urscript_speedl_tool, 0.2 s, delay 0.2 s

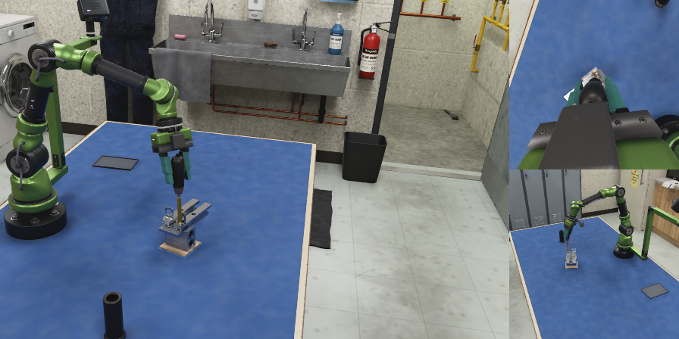R -162 591 1191, 20 95 -25, -83 3 -56, 40. Camera 832, 3 42 91, 100 -6 0

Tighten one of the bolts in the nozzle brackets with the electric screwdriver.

speedl(in_tool([-0.001, 0.005, -0.001, 0.00, 0.00, 0.00]), a=5)
rq_move(254)
